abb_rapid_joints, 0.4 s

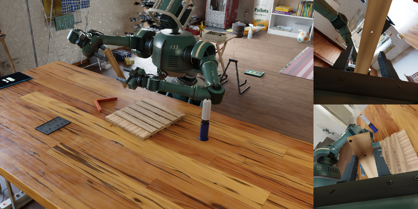R joints 100 41 -81 75 -24 77 147, 496 -84 1075, -21 91 -36, 86 0 -51, 36. L joints 70 40 -74 107 -28 27 -44, 433 -55 968, -1 -100 -1, 87 0 -50, 56. Torso joints 241. Base. Camera 1591 1013 1592, -72 -52 -45, -59 80 2
T_ROB_R: MoveAbsJ [99.8,41.3,-80.7,74.6,-24.1,77.5,147.2], vmax, fine, tool0;
T_ROB_R: g_MoveTo 35.6;
T_ROB_L: MoveAbsJ [70.5,40.0,-74.4,107.4,-28.1,26.9,-44.2], vmax, fine, tool0;
T_ROB_L: g_MoveTo 56.2;
Set_torso [241.1];
Set_base [0.0,0.0,0.0];

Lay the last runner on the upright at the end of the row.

T_ROB_R: g_MoveTo 0.1;
T_ROB_L: MoveAbsJ [70.8,38.9,-74.9,107.1,-28.5,25.9,-43.8], vmax, fine, tool0;
Set_base [0.0,0.1,0.0];
